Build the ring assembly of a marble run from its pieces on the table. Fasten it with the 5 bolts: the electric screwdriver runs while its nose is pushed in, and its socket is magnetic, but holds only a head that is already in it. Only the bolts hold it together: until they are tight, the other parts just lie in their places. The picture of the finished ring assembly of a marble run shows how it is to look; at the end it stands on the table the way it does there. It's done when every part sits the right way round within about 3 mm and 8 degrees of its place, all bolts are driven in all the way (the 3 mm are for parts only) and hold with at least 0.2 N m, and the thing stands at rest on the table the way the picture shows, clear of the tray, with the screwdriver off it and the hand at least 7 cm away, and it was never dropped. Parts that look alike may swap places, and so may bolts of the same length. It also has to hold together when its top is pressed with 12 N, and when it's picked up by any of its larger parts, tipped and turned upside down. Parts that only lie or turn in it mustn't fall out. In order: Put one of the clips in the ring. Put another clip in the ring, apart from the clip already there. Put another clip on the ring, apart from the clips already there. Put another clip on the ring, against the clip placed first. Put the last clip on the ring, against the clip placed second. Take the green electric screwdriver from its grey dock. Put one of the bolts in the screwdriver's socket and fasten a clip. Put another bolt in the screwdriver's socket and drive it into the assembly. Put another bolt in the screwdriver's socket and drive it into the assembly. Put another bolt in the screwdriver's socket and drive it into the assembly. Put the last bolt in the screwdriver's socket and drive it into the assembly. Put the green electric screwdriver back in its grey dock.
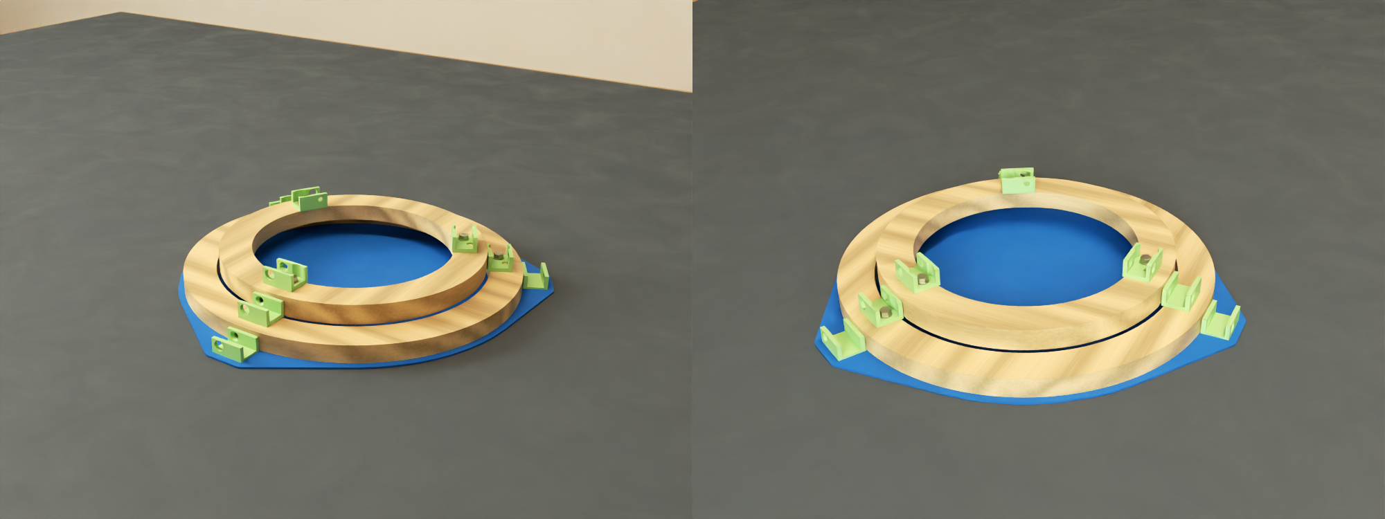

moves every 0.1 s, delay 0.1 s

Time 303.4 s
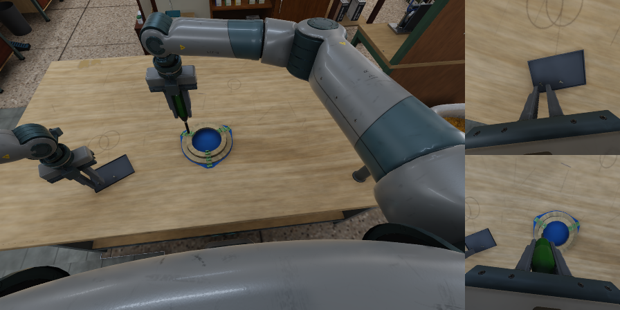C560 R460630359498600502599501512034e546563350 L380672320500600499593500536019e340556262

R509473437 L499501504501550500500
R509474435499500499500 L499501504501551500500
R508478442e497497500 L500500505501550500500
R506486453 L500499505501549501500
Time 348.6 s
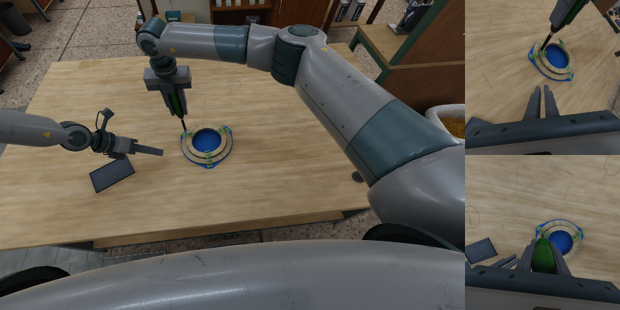C560 R453637374499600502599501511034e536565348 L434660346555579528582454467010e354542292

L487502492485483501500e494504492
L483503490482478502500e490509486
L480503490480473502500e486515480
L478504488478468503500e485521477
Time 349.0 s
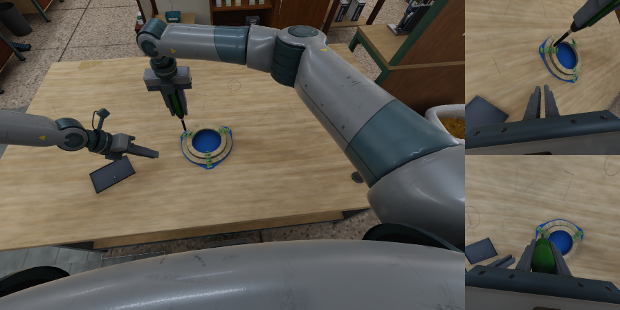C560 R453638374499600502599501511034e536565348 L428662343548584524587451495010e351544287

L476502488477466504500e485523475
L475502487477464504500e486525475
Re496502498 L472501488479464505500e488524477
Re496498498 L472500488480463505500
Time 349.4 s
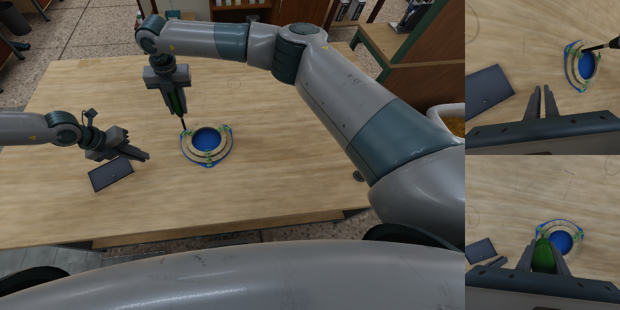C560 R453634374499600502599501511034e536563348 L420659340536591518581460542010e346548278

L471501487481463506500e496507492
Re495496496 L472503486483462507500
L472505486484462508500
L472502488485462508500
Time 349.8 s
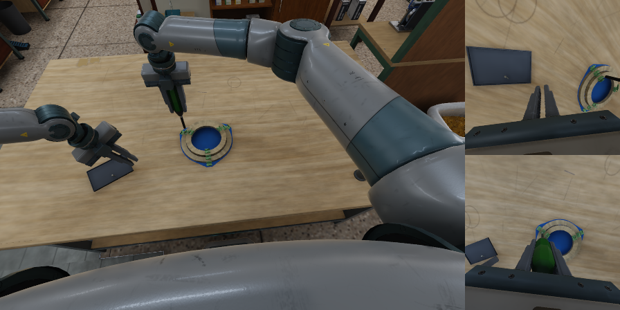C560 R453633374499600502599501511034e536562348 L410660335523597511557477579010e345549276

R501497499 L472502488487461509500
L472503488488462509500
L474504488490463510500
L476505489492466509500e502508502
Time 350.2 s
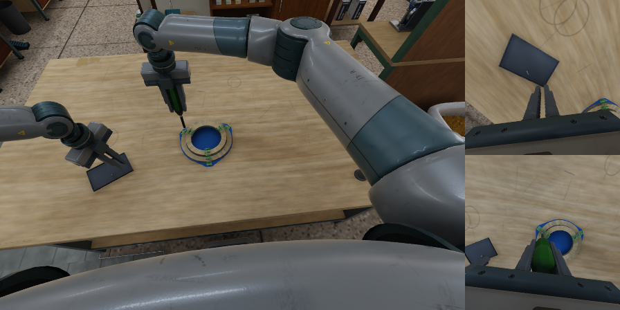C560 R453633374499600502599501511034e536562348 L400661332510599505519494598010e345549275

Re496498496 L480508491494471509500
Re496498496 L484510492495478507500
Re495495496 L490511494497486505500
Re495497495 L494510496498492503500
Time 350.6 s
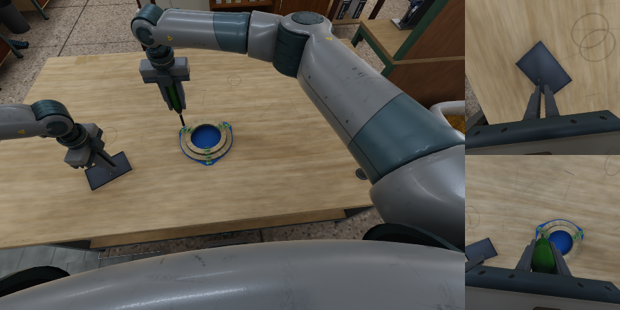C560 R453631374499600502599501511034e536559349 L394662329501600500491500600010e345549276

Re496498495 L498509498
Re496498495 L500505500
Re496498495
Re496498495 L501500500
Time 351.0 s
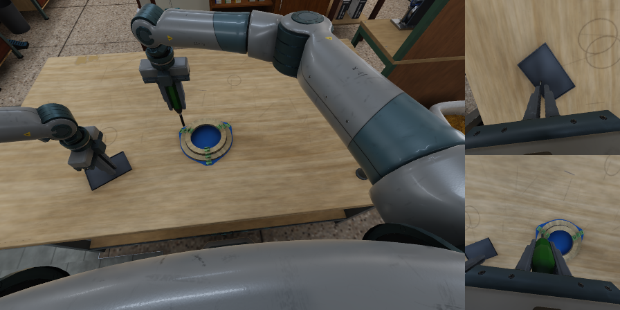C560 R453631374499600502599501511034e536559349 L393664329500600499488501599010e346550277

Re496498495
Re496498495 L501499499
Re496498495
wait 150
R502497497 L500499499500501500505
R504494490 L498500498501503500500
R506489480 L495502497501508500497e497507493
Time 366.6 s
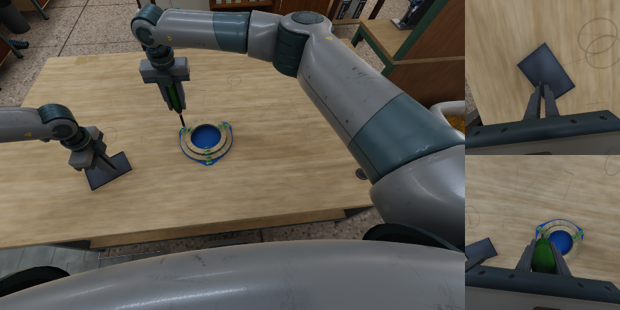C560 R453631374499600502599501511034e537559349 L393664329500600499488501599015e345550277

R509482465500499500500 L490504495501514500500e495512488
R511476451 L487504494500517500500e494514485
R514473441 L487504495500516500500
R515471436 L490503497500512500500e496510491
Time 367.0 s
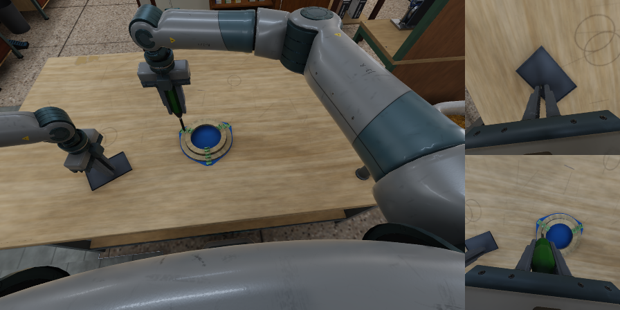C560 R456627363499600503599501511034e543557350 L390667328500600500503500600012e343554272

R518470435 L494504498501507500500
R518472438 L497505499
R515477447 L500504499
R511486459 L501504499
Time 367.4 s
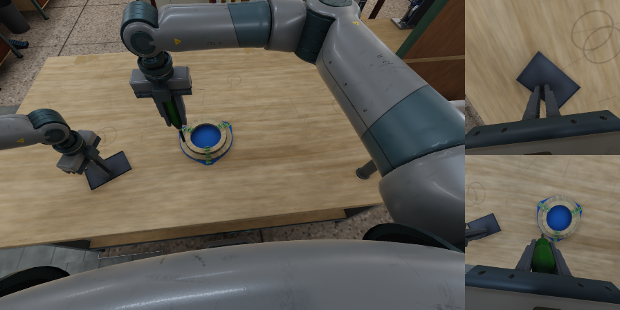C560 R461616342498600503599501512034e547551351 L387667328500600500511500599012e343554271

R507496474 L501503499
R504501487 L501503500
R502502494
hold
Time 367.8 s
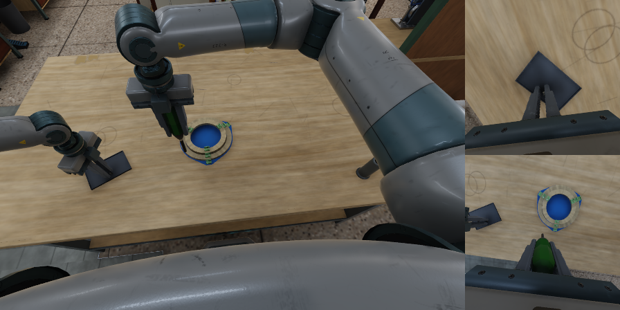C560 R463615334499600502599501512034e547552351 L387668328500600500512500599012e343555271

hold
L501499499500500500497
hold
hold
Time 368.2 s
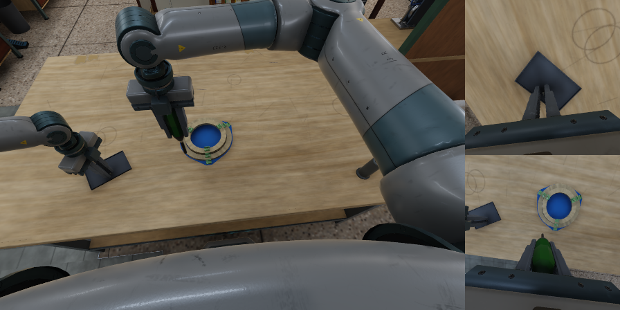C560 R463615334499600502599501512034e547552351 L387668328500600500511500599008e343555271

hold
L501499499500500501492
hold
R501498499
